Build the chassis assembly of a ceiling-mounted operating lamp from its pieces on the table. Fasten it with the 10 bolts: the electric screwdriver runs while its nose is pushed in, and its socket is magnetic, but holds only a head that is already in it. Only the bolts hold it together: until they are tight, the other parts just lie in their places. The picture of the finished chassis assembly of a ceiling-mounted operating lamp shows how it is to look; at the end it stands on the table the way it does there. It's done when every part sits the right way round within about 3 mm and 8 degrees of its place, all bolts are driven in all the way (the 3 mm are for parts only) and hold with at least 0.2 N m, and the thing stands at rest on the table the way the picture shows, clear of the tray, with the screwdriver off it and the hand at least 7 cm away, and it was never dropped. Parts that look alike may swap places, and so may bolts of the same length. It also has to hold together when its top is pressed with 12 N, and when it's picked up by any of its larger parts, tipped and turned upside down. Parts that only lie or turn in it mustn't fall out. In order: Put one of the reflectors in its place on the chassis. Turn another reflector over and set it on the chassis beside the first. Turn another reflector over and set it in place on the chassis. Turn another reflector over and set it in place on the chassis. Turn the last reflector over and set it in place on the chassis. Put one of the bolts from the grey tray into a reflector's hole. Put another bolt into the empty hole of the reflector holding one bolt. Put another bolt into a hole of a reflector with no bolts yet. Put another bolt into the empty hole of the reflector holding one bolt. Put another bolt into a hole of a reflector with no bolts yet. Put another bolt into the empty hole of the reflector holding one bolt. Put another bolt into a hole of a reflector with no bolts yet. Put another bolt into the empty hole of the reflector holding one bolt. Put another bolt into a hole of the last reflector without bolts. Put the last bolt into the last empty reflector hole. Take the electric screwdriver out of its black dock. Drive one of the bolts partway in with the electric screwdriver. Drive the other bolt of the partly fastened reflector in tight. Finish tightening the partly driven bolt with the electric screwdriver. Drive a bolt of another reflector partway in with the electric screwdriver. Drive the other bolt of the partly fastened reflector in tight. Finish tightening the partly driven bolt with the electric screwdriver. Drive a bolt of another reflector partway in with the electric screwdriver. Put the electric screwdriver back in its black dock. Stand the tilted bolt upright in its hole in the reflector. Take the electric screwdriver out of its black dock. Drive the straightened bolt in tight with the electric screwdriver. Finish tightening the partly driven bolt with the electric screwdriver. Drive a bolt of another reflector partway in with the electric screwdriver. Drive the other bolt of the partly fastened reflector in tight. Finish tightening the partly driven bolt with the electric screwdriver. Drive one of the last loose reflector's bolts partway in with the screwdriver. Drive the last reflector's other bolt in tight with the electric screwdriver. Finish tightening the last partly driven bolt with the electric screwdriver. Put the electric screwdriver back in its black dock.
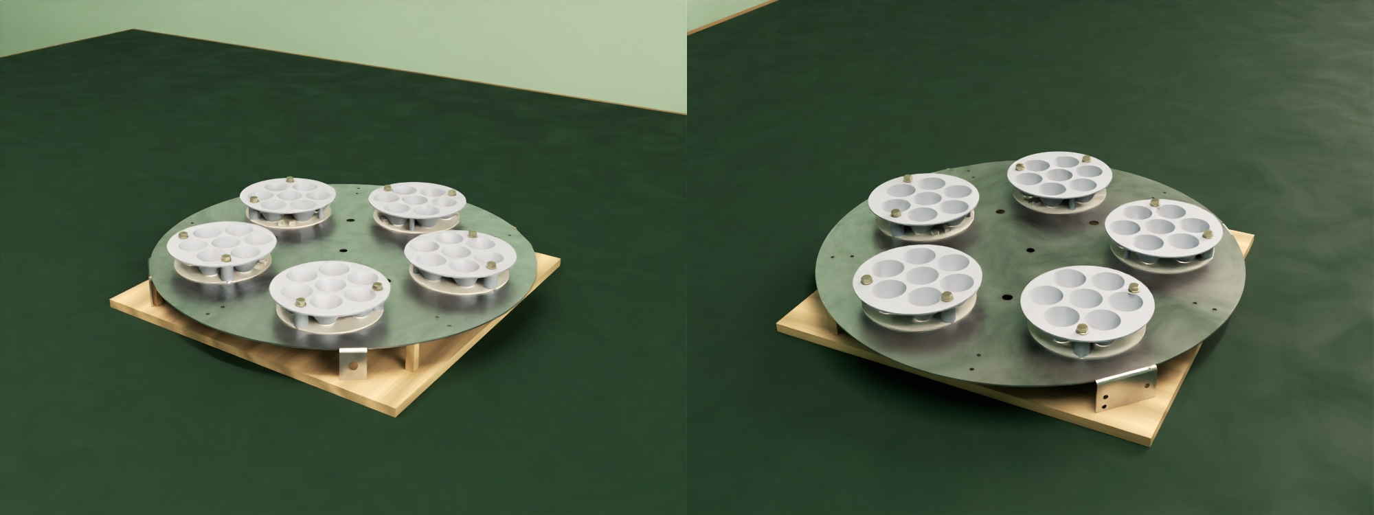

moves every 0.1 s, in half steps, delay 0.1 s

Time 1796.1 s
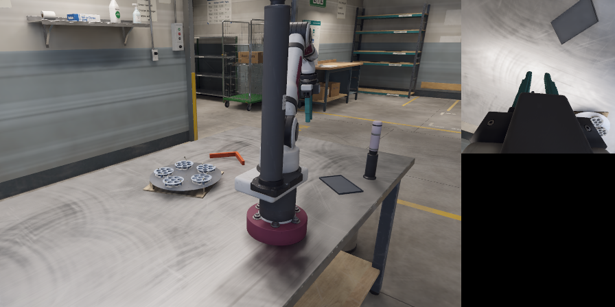C519 R577575569509599505459508409026

R401518519503500506500
R399518519503500506500
R401518517503500506500
R401520513503500506492
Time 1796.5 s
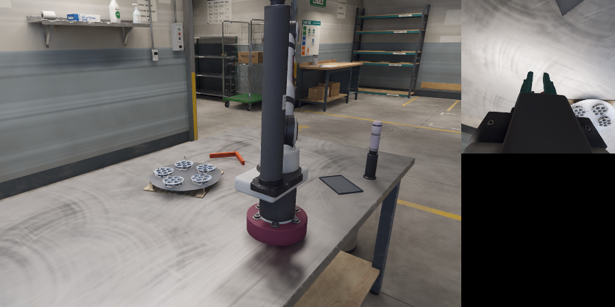C519 R555579573506600507458509410021

R404518511503500506500
R402518509501500506500
R402520507501500508500
R402522507501500508500
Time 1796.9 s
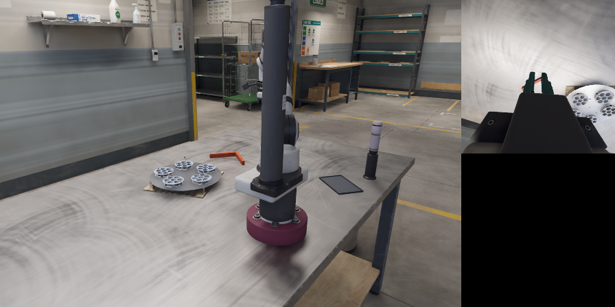C519 R534583575503600509458509410013

R403524503501500506500
R403524499501500506500
R403522499501500508500
R402524497499502508500
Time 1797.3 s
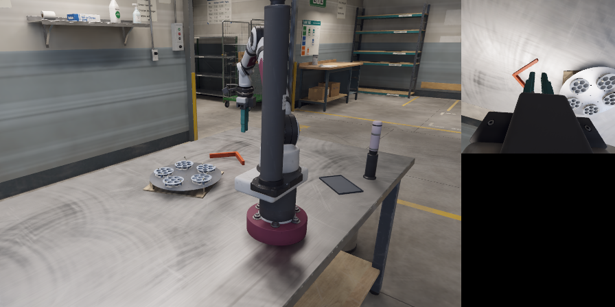C519 R513588576499600509457508410013

R400524492499500508500
R399526488499500508500
R401526489
R403530489499500506500
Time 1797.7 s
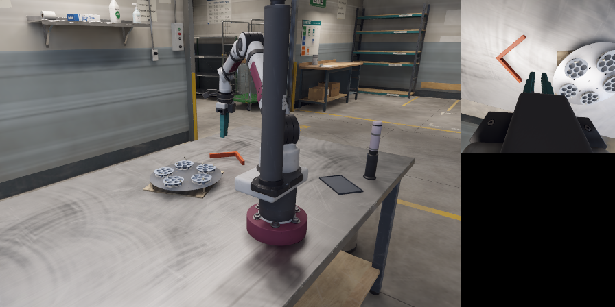C519 R492593574494600508456505410013

R403530487499500508500
R405530483499500508500
R410530480499500508500
R418530479497500506500
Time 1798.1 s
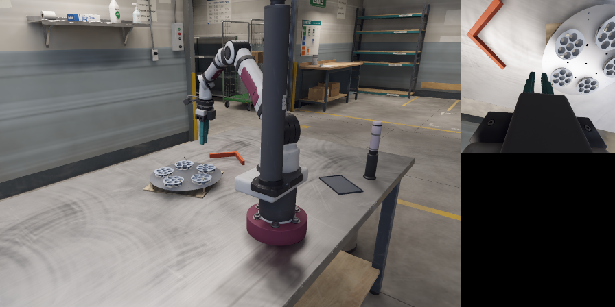C519 R471599570491599507456503410013

R434534483497500506500
R451536487
R473532494
R488524500
